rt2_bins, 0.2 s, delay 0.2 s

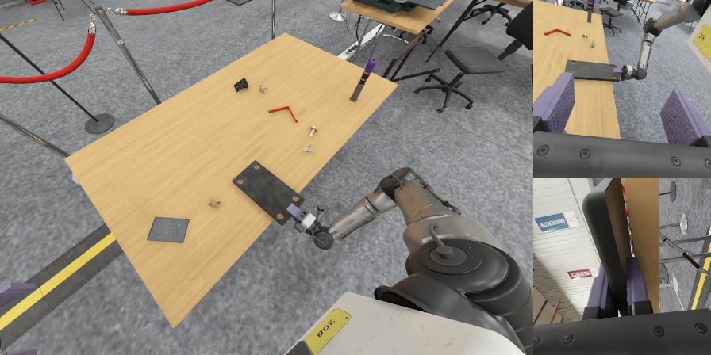R 339 -257 775, 98 20 0, 0 0 -100, 13. L 380 318 1169, 0 -100 -9, -100 0 7, 94. Base. Head -36 62. Camera 211 -37 1513, 37 -27 -89, -59 -81 0

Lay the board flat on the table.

0 128 128 126 128 128 128 254 128 128 128 128 128 128 0 128 128 128 128 128
